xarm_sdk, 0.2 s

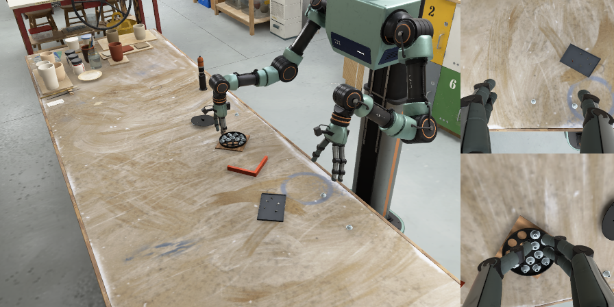R 564 -307 74, -1 -8 -100, -13 -99 8, 16, tips 0 -17 145, 12 16 147, -12 16 147. L 503 359 257, 36 10 -93, -14 -98 -16, 126, tips 0 75 145, 12 -74 147, -12 -74 147. Base. Camera 1250 1246 1108, -35 -75 -57, -89 46 -6
right.set_servo_cartesian([564.2, -306.8, 73.7, 175.6, -0.3, -7.8])
right.set_gripper_position(107)
right.move_thumb(0.0, -16.9, 145.1)
right.move_index(11.5, 15.7, 146.6)
right.move_middle(-11.5, 16.4, 146.6)
left.set_servo_cartesian([502.8, 359.2, 256.8, -170.1, -19.6, -11.6])
left.set_gripper_position(850)
left.move_thumb(0.0, 75.1, 145.5)
left.move_index(11.5, -74.1, 146.5)
left.move_middle(-11.5, -74.1, 146.5)
base.move(0.0, 0.0, 0.0)

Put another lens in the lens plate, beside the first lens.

right.set_servo_cartesian([558.0, -313.5, 91.9, 176.1, -0.1, 9.5])
right.set_gripper_position(106)
right.move_thumb(0.0, -16.2, 145.1)
right.move_index(11.5, 14.9, 146.8)
right.move_middle(-11.5, 16.3, 146.7)
left.set_servo_cartesian([502.7, 359.3, 256.8, -170.0, -19.6, -11.6])
base.move(-0.1, 0.1, 0.0)
